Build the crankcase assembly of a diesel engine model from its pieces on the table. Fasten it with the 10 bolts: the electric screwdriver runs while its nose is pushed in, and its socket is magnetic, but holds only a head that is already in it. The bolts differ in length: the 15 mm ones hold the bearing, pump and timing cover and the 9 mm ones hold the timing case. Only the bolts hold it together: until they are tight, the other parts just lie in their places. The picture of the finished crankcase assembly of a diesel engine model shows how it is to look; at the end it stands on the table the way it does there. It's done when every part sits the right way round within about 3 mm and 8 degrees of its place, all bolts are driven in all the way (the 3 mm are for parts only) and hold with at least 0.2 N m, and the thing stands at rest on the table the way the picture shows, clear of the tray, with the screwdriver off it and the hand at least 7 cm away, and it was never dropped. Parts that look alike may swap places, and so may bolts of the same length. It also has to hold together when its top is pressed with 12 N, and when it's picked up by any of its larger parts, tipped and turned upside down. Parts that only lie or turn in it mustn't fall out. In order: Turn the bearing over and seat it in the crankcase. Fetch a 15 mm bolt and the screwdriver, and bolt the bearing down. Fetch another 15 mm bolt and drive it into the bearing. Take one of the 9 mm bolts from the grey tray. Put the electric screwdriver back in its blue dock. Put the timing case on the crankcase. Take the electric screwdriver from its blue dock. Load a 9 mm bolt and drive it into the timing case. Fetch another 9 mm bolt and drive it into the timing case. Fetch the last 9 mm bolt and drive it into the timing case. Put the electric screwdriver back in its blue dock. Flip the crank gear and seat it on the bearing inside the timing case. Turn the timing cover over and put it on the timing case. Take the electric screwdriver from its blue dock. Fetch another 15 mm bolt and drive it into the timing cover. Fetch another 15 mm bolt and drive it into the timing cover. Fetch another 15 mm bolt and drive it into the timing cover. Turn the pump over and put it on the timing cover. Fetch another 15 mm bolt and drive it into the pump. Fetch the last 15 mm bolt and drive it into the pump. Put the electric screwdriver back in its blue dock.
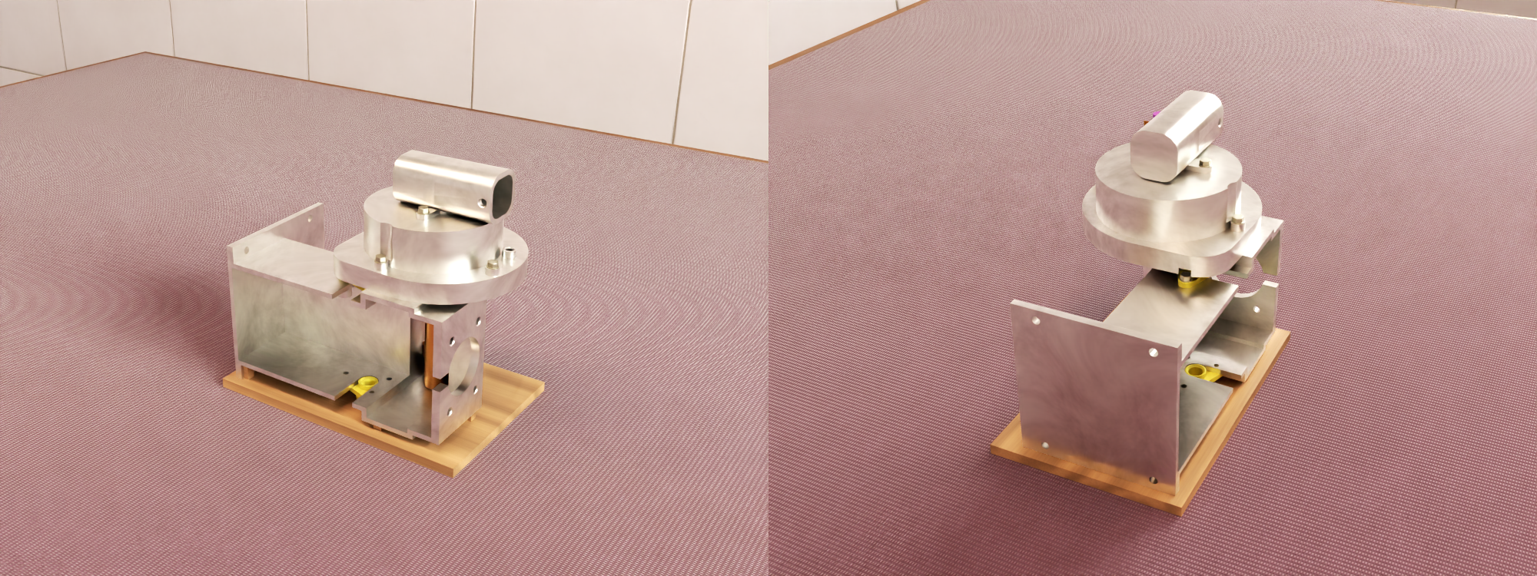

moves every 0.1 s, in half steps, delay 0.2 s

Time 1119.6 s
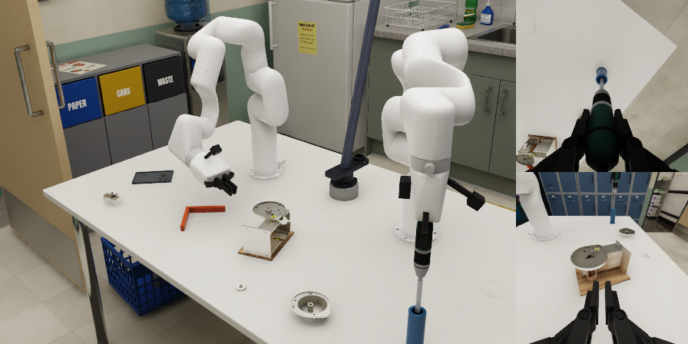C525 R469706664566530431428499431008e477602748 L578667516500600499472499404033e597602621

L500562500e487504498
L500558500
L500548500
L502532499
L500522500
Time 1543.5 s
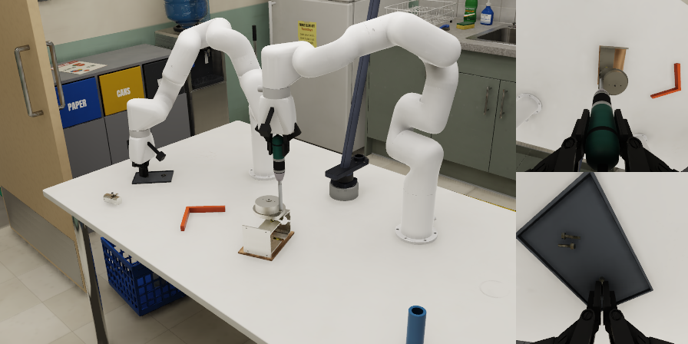C525 R379735765495600503449500414002e460607757 L507664638500600500407500537033e613599651

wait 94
R503500500 L500494500
R503498500 L500490500
R506488498499500498500 L500476500
R509474489495500497500 L500464500
R525466471491502492500 L500462500
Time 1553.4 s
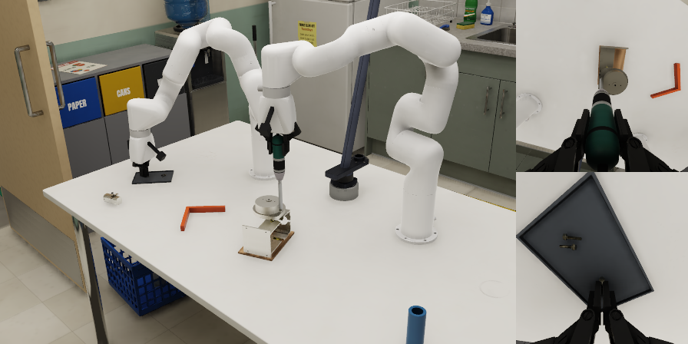C525 R380735765496600503449501414002e461607757 L507663638500600500407500538033e613599651

R545470451486504483500 L502472499
R562476431480504480500 L502484499
R569480424478506477500
R575482419475506474500
R576482416476506473500
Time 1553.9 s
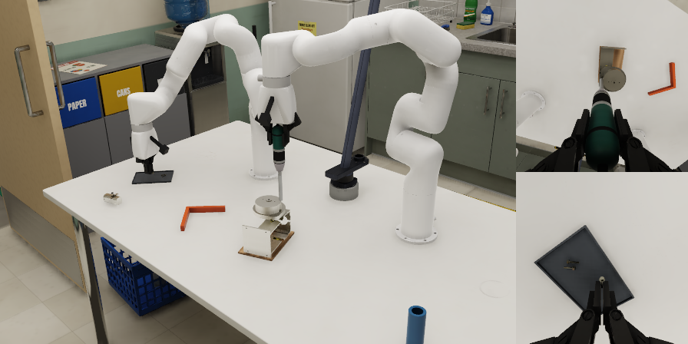C525 R392728751508599489446495416002e470603758 L507656638500600500407500537033e613599651

R575486419476506473500
R573486416476506473500
R573484416475506471500
R574482415475506471500
R575482419475506471500
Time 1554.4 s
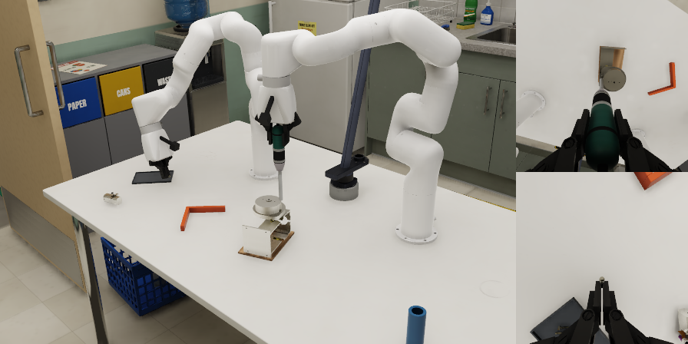C525 R409724732527591470440492420002e475601758 L507656638500600500407500537033e613599651

R576482416476506473500
R575484419478506471500
R577484418478504471500
R572484422478504471500
R575484419477504470500
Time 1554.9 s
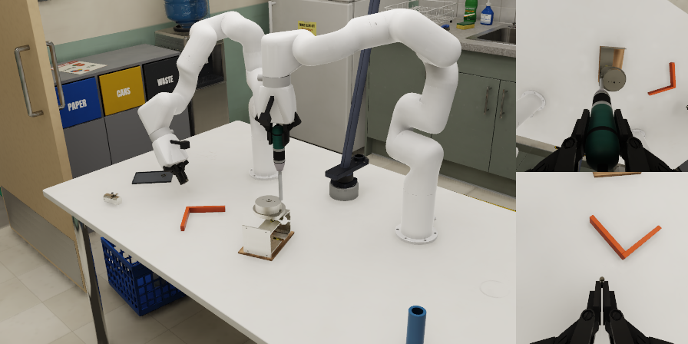C525 R428720710546574451434492425002e476601756 L507656638500600500407500537033e613599651

R572484422478506471500
R572482422478504471500
R574482420478504471500
R574484418477504470500
R570484421479504470500
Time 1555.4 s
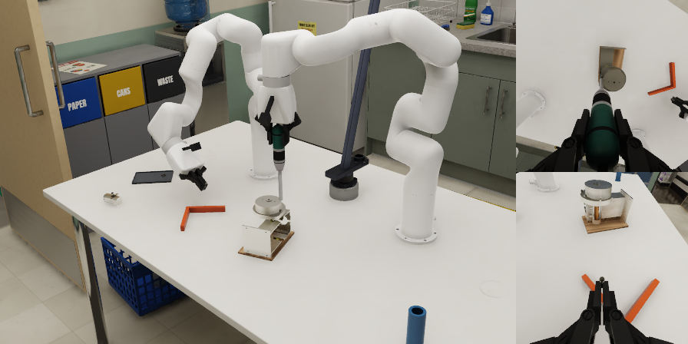C525 R449714687561547436430495429002e473602753 L507656638500600500407500537033e613599651

R568484423481502472500
R562488431483502478500
R554494443488502484500
R540500458492502491500
R526506472
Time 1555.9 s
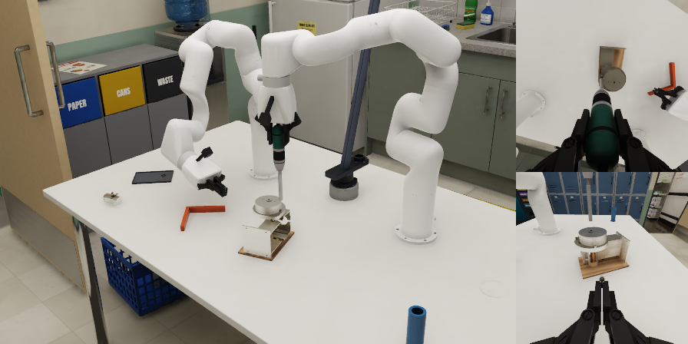C525 R464711669567524430428500431002e467606746 L507656638500600500407500537033e613599651

R515506484
R508502493
hold
R502500499
hold
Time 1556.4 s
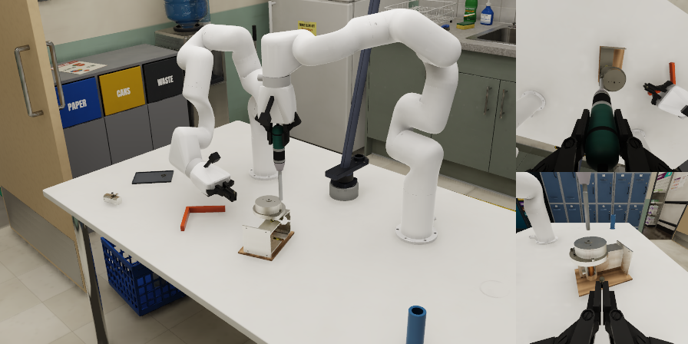C525 R470712664567521429428500431002e466606744 L507656638500600500407500537033e613599651

hold
hold
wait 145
L497498503
L490496506
L472494519
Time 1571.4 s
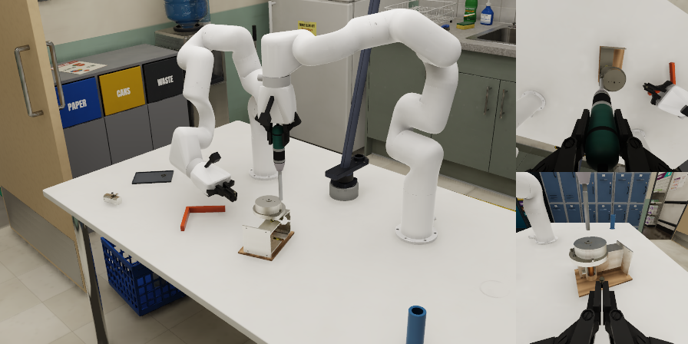C525 R470712664567521429428500431002e466606744 L507656638500600500407500537033e612599651

L452490531
L433490548
L418488555
L412488563
L411488559500500503500
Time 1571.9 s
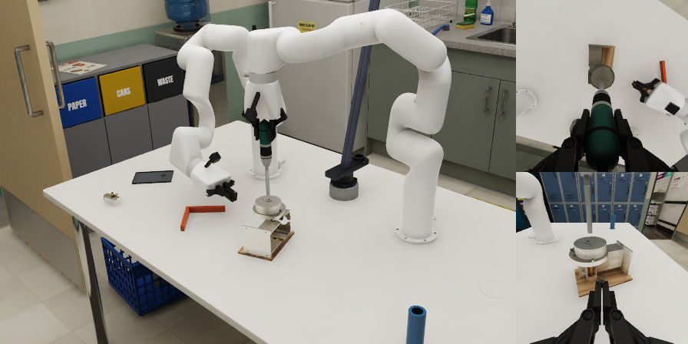C525 R470712664567521429428500431002e466606744 L493654647500600500407500537033e599599644

L415492555
L426496548
L449504533
L470512521
L488512508
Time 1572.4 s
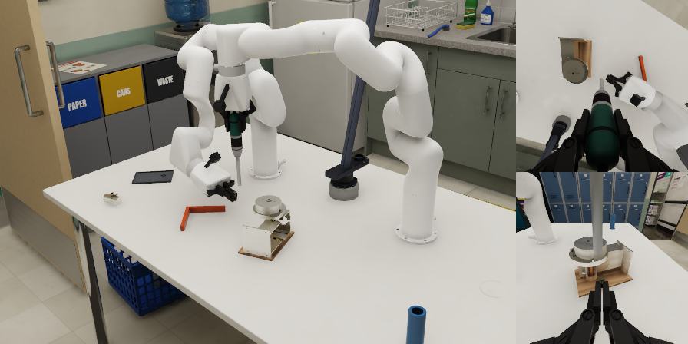C525 R470712664567521429428500431002e466606744 L473654661499600500407499537033e577606638

L496504501
hold
hold
hold
hold
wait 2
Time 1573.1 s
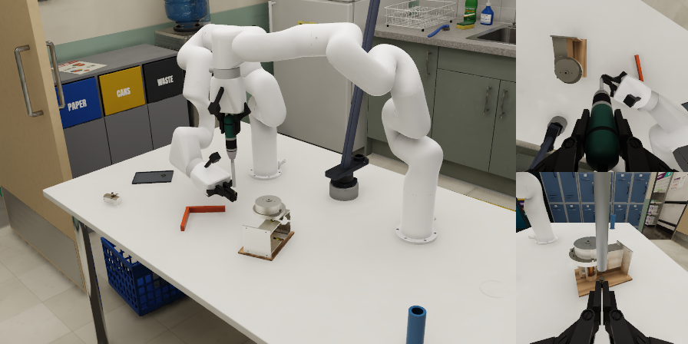C525 R470712664567521429428500431002e466606744 L472655661499600500407499537033e575606637

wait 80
R500496500
R500492500
R500488500502500499500
R500484500
R500484500 L500498500498498501500
R501486502
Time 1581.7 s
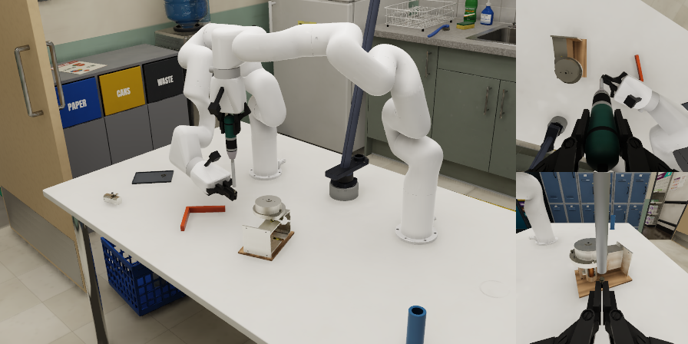C525 R470710664567521429428501431002e468605745 L472655661499600500407499537033e575606637

R501490502 L500498500500494500500
R497494500 L500498500500486500500
R499496498 L500498500500470500500
R497496497 L503498500500454500500
R500498497 L502500499502446499500
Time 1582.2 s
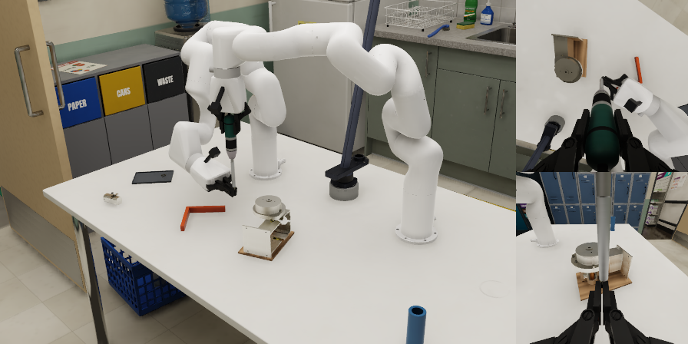C525 R470707664567521429428501431002e470604746 L472655661498600499404498526033e576606638

R502500499 L500502500502452499500
R503500500 L500502500499484498500
R501498502500500500500 L500498500500522500500
R500498503 L500500500500546500500
L499500498500550500500
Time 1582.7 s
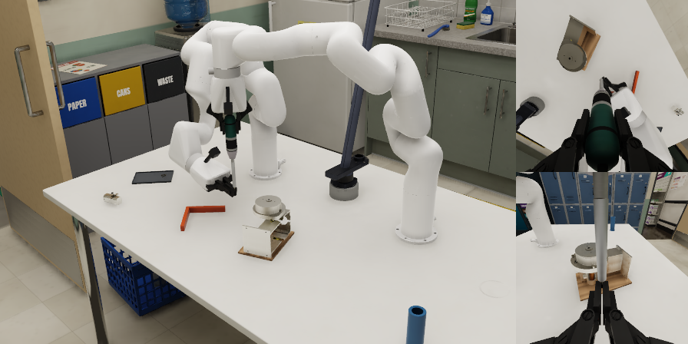C525 R470707664567521429428501431002e470604746 L472655661499600499400499501033e575606638

R497500500 L500498500498532501500
L500498500498506501500
R500498497 L500498500500484500500
L500498500500472500500
R501498502 L500498500500474500500
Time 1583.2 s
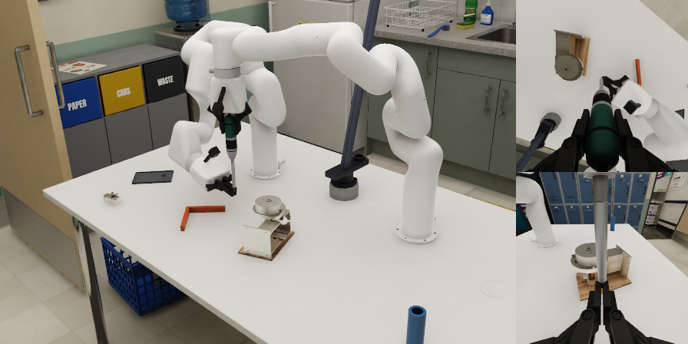C525 R470707664567521429428501431002e470604746 L472655661499600499403499522033e576606638

L500498500500480500500
L500500500500488500500
hold
R500500500
hold
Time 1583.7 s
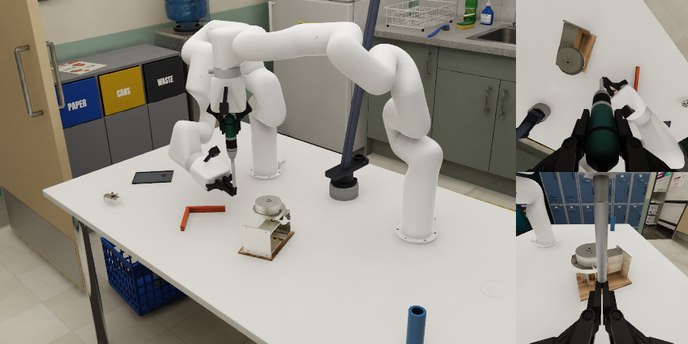C525 R470707664567521429428501431002e470604746 L472655661499600500400499507033e576606639

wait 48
R500500500500500500503
hold
hold
R497500503 L500494500
R492502507 L502490499
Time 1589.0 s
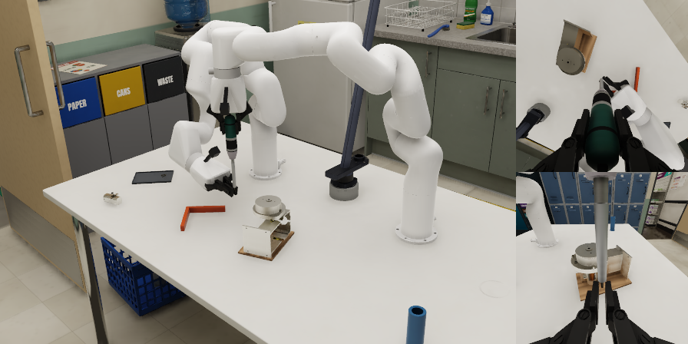C525 R470707664567521429428501431008e470604746 L472656661499600499400499507033e576606639

R482504516504502499500 L509484495
R470506523511504498532 L521482487
R452510531528512499500 L542484475
R441512530544520496500 L556492464
R433514529559528494500 L560500462
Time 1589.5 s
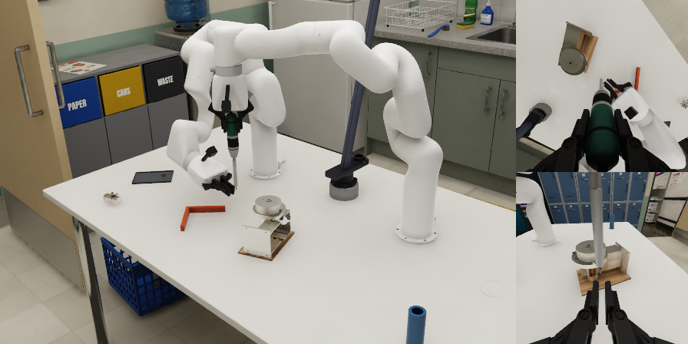C525 R465708668566525429426506433010e472603748 L475653659499600499400499507033e581604639

R428516530566536493500 L555508466
R429516527565540496500 L537514479
R430516529564546498500 L518512490
R429516527561550497500 L506510498
R426516527558556500500
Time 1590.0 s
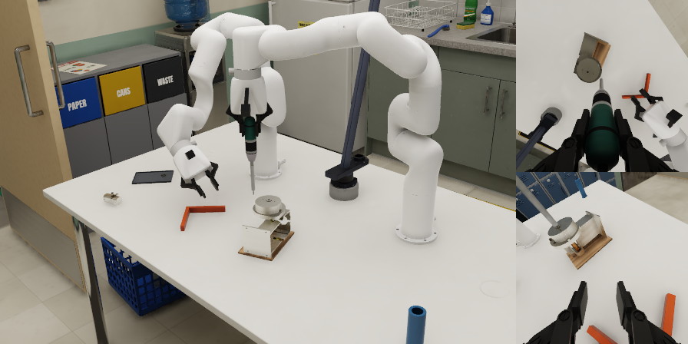C525 R445712676545562436411539476040e483600753 L488655652499600499400499508033e594600642

R426516527555558503500 L500498500
R424514526551562507500
R426514527548564509500 L500498500
R429514527542564512500
R429512527537564515500
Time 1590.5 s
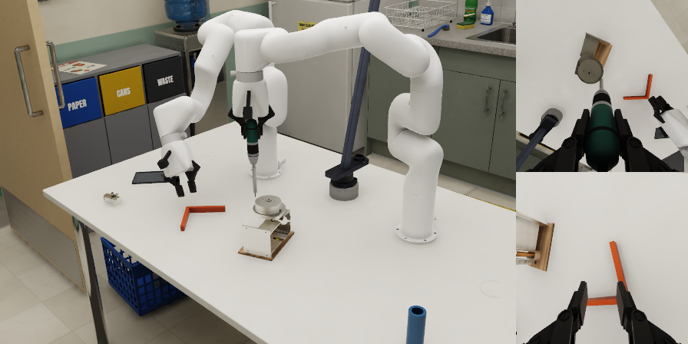C525 R426716684515589456417535543040e487599754 L488656651499600499400499507033e595600642

R434512528533562517500
R439510524526558517500
R443512523519554518500
R446510520517552520500
R446510523515552521500
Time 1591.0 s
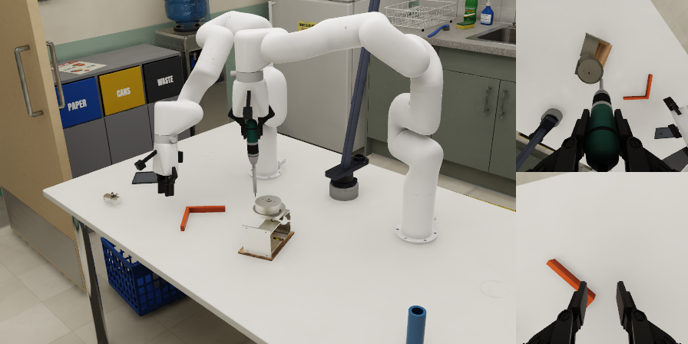C525 R409719691485597481450509586040e484600752 L488656651499600499400499507033e595600642

R446508520512552524500
R444510524511554525500e475510474
R440508523511556531500
R437508528509558535500e482514455
R430508532507560542500
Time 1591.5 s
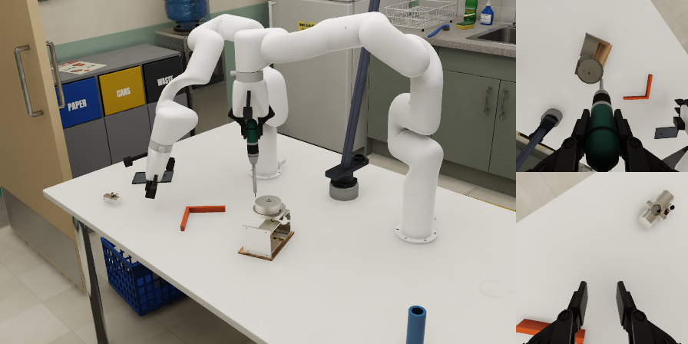C525 R394721697462592505496493600040e476602747 L488656651499600499400499507033e595600642

R428510530505560546500
R431512528501554544500
R443516523500542537500
R457516521500526524500
R475518514502512511500
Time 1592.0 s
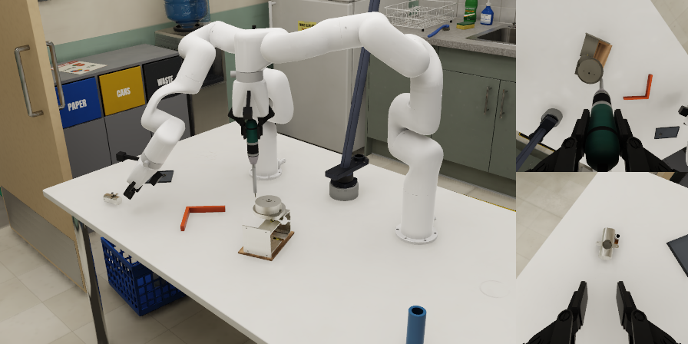C525 R377725705441574531545498589040e470608733 L488656651499600499400499507033e595600642

R485512510
R496508501
hold
hold
hold
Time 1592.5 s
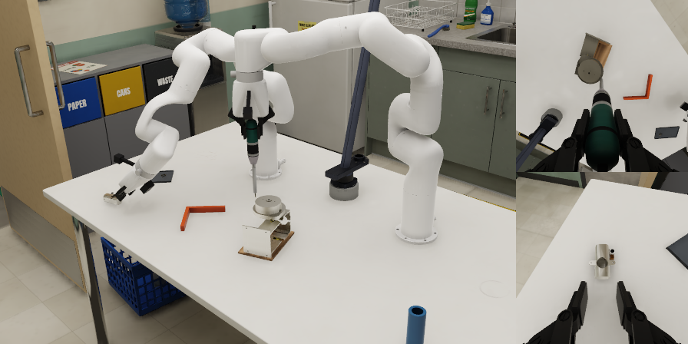C525 R373727706439571535550500587040e468611730 L488656651499600499400499507033e595600642

hold
R500500500
hold
hold
hold
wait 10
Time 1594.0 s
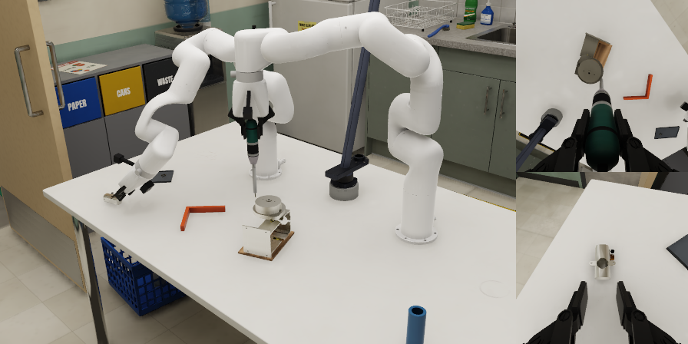C525 R373727706439571535550500587040e468611730 L488656651499600499400499507033e595600642

hold
hold
hold
hold
hold
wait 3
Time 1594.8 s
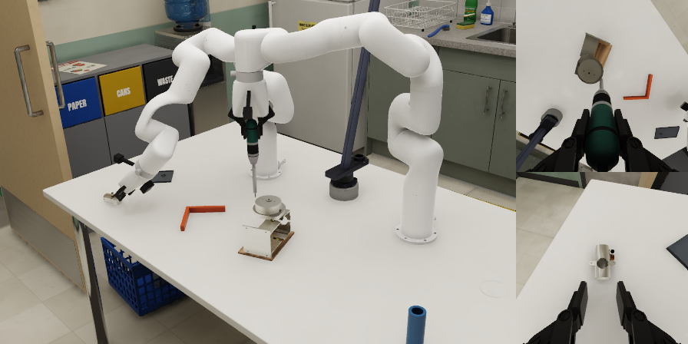C525 R373727706439571535550500587040e468611730 L488656651499600499400499507033e595600642

hold
hold
hold
hold
hold
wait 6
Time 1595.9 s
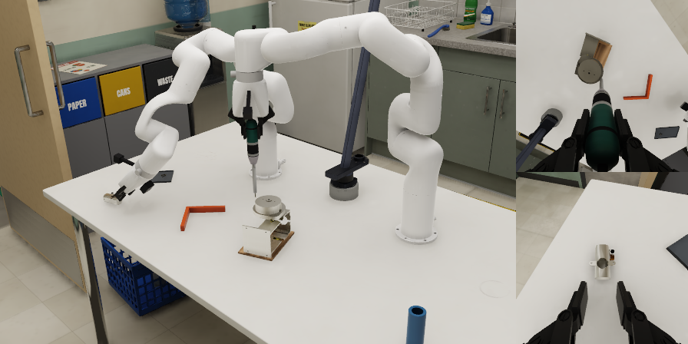C525 R373727706439571535550500587040e468611730 L488656651499600499400499507033e595600642

hold
hold
hold
hold
hold
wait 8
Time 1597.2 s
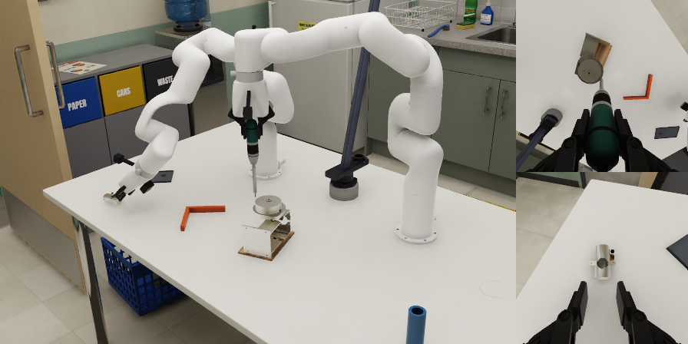C525 R373727706439571535550500587040e468611730 L488656651499600499400499507033e595600642

hold
hold
hold
hold
hold
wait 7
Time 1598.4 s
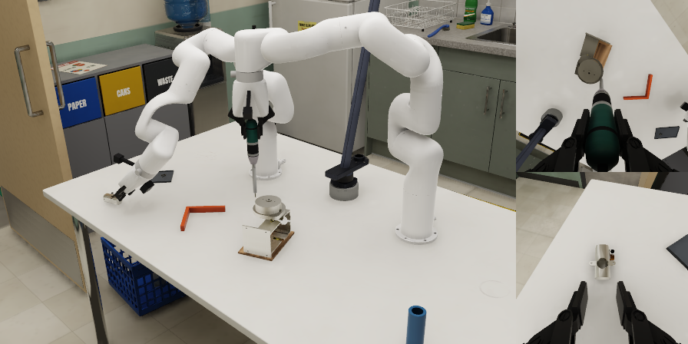C525 R373727706439571535550500587040e468611730 L488656651499600499400499507033e595600642

hold
hold
hold
hold
hold
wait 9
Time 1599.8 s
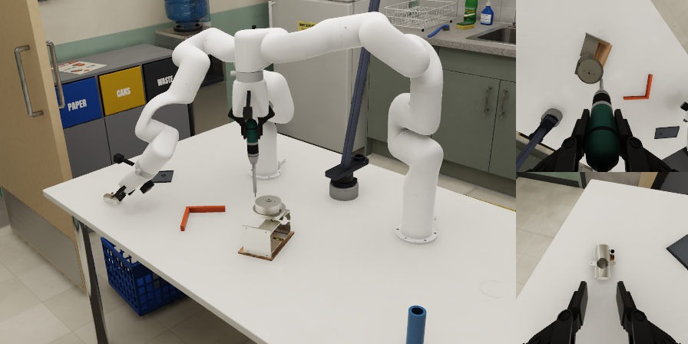C525 R373727706439571535550500587040e468611730 L488656651499600499400499507033e595600642

hold
hold
hold
hold
hold
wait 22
